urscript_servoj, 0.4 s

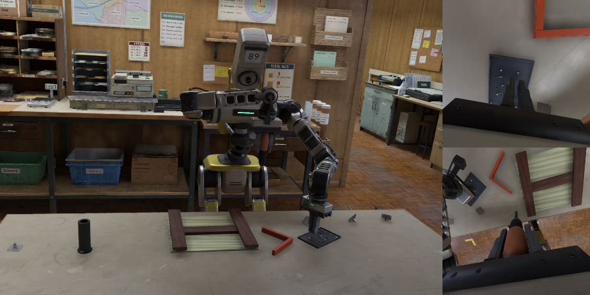R joints 105 12 -84 92 105 -99 82, 394 12 1076, -1 0 -100, 0 -100 0, 35. L joints 50 25 -49 71 -130 96 -33, 526 200 799, 0 -1 -100, -89 -45 0, 8. Torso joints 406. Base. Camera 1879 -429 1515, -94 18 -28, 16 98 6
servoj([1.8310, 0.2114, -1.4672, 1.6045, 1.8386, -1.7231, 1.4279]) # right
rq_move(175) # right
servoj([0.8746, 0.4361, -0.8506, 1.2390, -2.2763, 1.6671, -0.5716]) # left
rq_move(236) # left
set_torso([0.406])
set_base([0.000, 0.000, 0.0000])

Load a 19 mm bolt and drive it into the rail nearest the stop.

servoj([1.8327, 0.2115, -1.4660, 1.6052, 1.8392, -1.7239, 1.4286]) # right
rq_move(198) # right
servoj([0.8642, 0.4327, -0.8603, 1.2246, -2.2815, 1.6423, -0.5787]) # left
rq_move(234) # left
set_base([0.000, 0.000, -0.0003])
